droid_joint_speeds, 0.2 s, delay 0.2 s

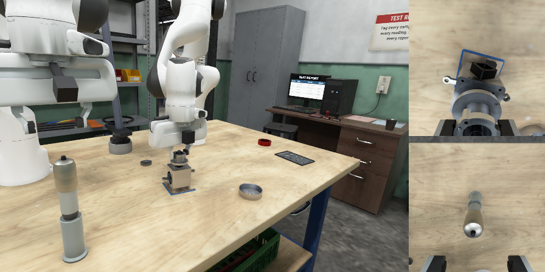R joints -15 -7 19 134 3 53 2, 547 -326 284, 0 0 -100, 0 -100 0, 62. L joints 29 14 13 137 -7 30 50, 427 16 121, 0 0 -100, -4 100 0, 41. Camera 1004 -402 389, -71 64 -28, 66 75 5

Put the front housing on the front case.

[0.00, 0.00, 0.00, 0.00, 0.00, 0.00, 0.00, 0.23, 0.01, 0.03, -0.01, -0.01, -0.02, -0.02, 0.02, 0.61]
